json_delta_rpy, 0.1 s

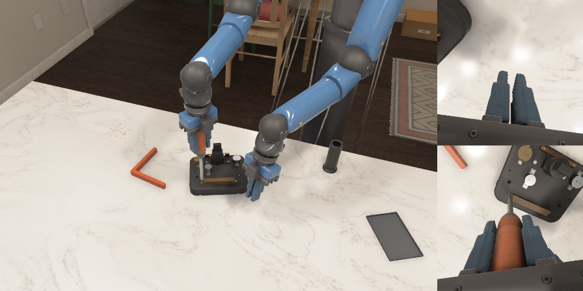R 598 28 949, 0 1 -100, -100 6 0, 32. L 543 193 837, 25 0 -97, 0 100 0, 9. Base. Camera 1082 658 1674, -49 -55 -68, -75 66 0

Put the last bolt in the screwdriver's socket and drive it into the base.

{"right": {"grip": 0.00}}
